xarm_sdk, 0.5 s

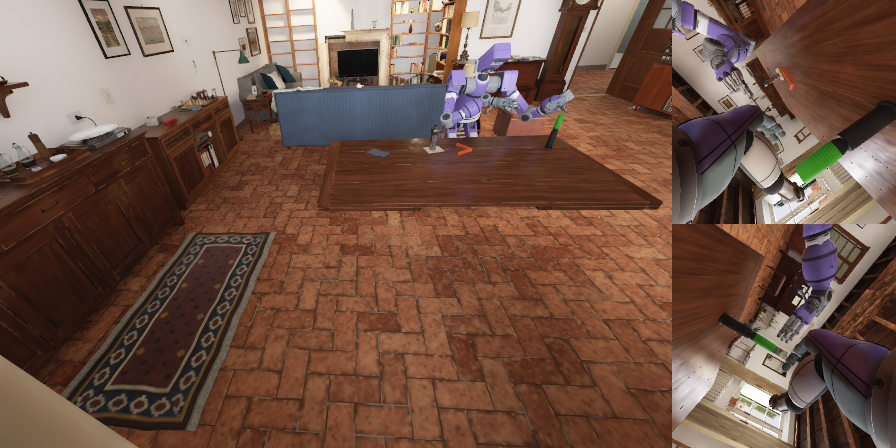R 472 132 993, 97 23 -7, -23 97 2, 26, tips 15 19 125, 15 75 125, 6 44 74, -10 40 66. L 520 386 979, 98 -16 -14, 18 98 13, 80, tips 15 1 124, 21 -94 126, 4 -94 125, -13 -95 121. Base. Camera 2594 -934 1571, -80 -9 -59, -7 100 -5
right.set_servo_cartesian([471.6, 131.7, 993.4, 166.5, 85.7, 179.7])
right.set_gripper_position(227)
right.move_thumb(15.0, 18.7, 124.6)
right.move_index(15.3, 74.8, 125.3)
right.move_middle(6.2, 43.9, 74.4)
right.move_ring(-9.8, 40.3, 66.0)
left.set_servo_cartesian([519.8, 385.9, 978.7, 136.9, 78.8, 127.1])
left.set_gripper_position(709)
left.move_thumb(14.8, 0.8, 124.1)
left.move_index(20.7, -94.3, 125.7)
left.move_middle(4.1, -94.3, 125.5)
left.move_ring(-12.7, -95.0, 121.4)
base.move(0.0, 0.0, 0.0)

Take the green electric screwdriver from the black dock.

right.set_gripper_position(225)
right.move_thumb(15.0, 18.7, 124.7)
right.move_index(15.3, 74.7, 125.2)
right.move_middle(6.1, 44.0, 74.5)
right.move_ring(-9.8, 40.3, 66.1)
left.set_servo_cartesian([540.5, 387.4, 927.3, 137.1, 78.9, 127.4])
left.set_gripper_position(710)
left.move_thumb(14.9, 0.9, 124.9)
left.move_index(20.6, -93.7, 125.5)
left.move_ring(-12.7, -94.9, 121.4)
base.move(0.1, -0.2, 0.0)
